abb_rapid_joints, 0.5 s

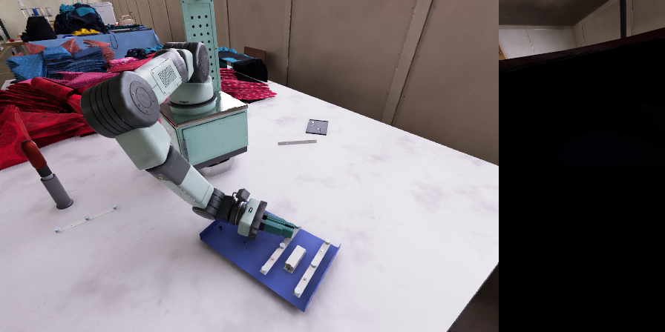R joints 42 83 20 116 -67 -67 156, 471 -2 50, 77 61 -17, -62 78 0, 6. Camera 772 -308 553, -69 44 -58, 56 83 -3
MoveAbsJ [41.8,83.2,19.9,115.6,-67.4,-66.5,155.8], vmax, fine, tool0;
g_MoveTo 6.2;

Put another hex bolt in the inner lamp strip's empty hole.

MoveAbsJ [41.7,83.7,19.9,115.4,-67.4,-66.6,155.6], vmax, fine, tool0;
g_MoveTo 3.5;
